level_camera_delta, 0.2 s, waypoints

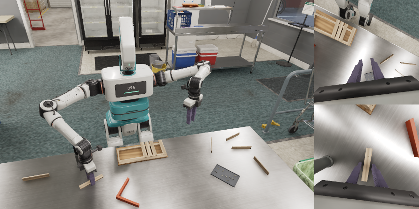R -347 1018 750, 0 100 0, 60 0 -80, 40. L 225 773 1005, 1 100 -1, 67 0 74, 32. Base. Camera 1035, 2 55 83, 100 -3 0

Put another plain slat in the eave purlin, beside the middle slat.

R500504500500500500494 L500500500501500500500 B500500500
